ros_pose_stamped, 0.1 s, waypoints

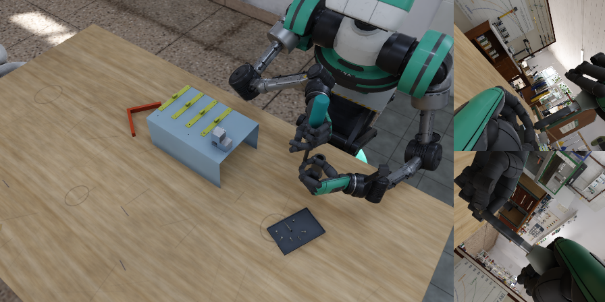R 602 53 321, 96 -25 -8, 24 96 -14, 0, tips 16 49 120, 24 46 124, 5 37 119, -10 39 73, -22 37 71. L 544 60 207, -11 -97 22, -99 11 0, 0, tips 18 -39 106, 19 -51 108, 7 -44 68, -10 -42 60, -21 -40 54. Base. Camera 1146 260 1013, -50 -38 -78, -60 80 -1
right_pose: {position: {x: 0.6025, y: 0.0526, z: 0.3215}, orientation: {x: 0.043, y: 0.735, z: -0.134, w: 0.664}}
right_gripper: {position: 0.0000}
right_thumb: {thumb_x: 0.0156, thumb_y: 0.0495, thumb_z: 0.1204}
right_index: {index_x: 0.0237, index_y: 0.0459, index_z: 0.1241}
right_middle: {middle_x: 0.0048, middle_y: 0.0373, middle_z: 0.1188}
right_ring: {ring_x: -0.0096, ring_y: 0.0389, ring_z: 0.0735}
right_little: {little_x: -0.0219, little_y: 0.0374, little_z: 0.0711}
left_pose: {position: {x: 0.5442, y: 0.0595, z: 0.2066}, orientation: {x: 0.415, y: -0.467, z: 0.520, w: 0.582}}
left_gripper: {position: 0.0000}
left_thumb: {thumb_x: 0.0177, thumb_y: -0.0386, thumb_z: 0.1063}
left_index: {index_x: 0.0191, index_y: -0.0512, index_z: 0.1080}
left_middle: {middle_x: 0.0067, middle_y: -0.0441, middle_z: 0.0676}
left_ring: {ring_x: -0.0100, ring_y: -0.0419, ring_z: 0.0597}
left_little: {little_x: -0.0215, little_y: -0.0404, little_z: 0.0542}
base: {forward: 0.0000, left: 0.0000, turn_left: 0.000}

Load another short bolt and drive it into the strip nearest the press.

right_pose: {position: {x: 0.6007, y: 0.0491, z: 0.3219}, orientation: {x: 0.067, y: 0.735, z: -0.152, w: 0.657}}
right_thumb: {thumb_x: 0.0298, thumb_y: 0.0774, thumb_z: 0.1027}
right_index: {index_x: 0.0140, index_y: 0.0212, index_z: 0.1086}
right_middle: {middle_x: 0.0039, middle_y: 0.0316, middle_z: 0.1143}
right_ring: {ring_x: -0.0096, ring_y: 0.0402, ring_z: 0.0656}
right_little: {little_x: -0.0214, little_y: 0.0394, little_z: 0.0594}
left_pose: {position: {x: 0.5440, y: 0.0603, z: 0.2066}, orientation: {x: 0.414, y: -0.467, z: 0.520, w: 0.582}}
left_thumb: {thumb_x: 0.0182, thumb_y: -0.0413, thumb_z: 0.1044}
left_index: {index_x: 0.0192, index_y: -0.0491, index_z: 0.1065}
left_middle: {middle_x: 0.0066, middle_y: -0.0442, middle_z: 0.0683}
left_ring: {ring_x: -0.0102, ring_y: -0.0411, ring_z: 0.0604}
left_little: {little_x: -0.0210, little_y: -0.0404, little_z: 0.0548}
base: {forward: 0.0001, left: -0.0004, turn_left: 0.000}
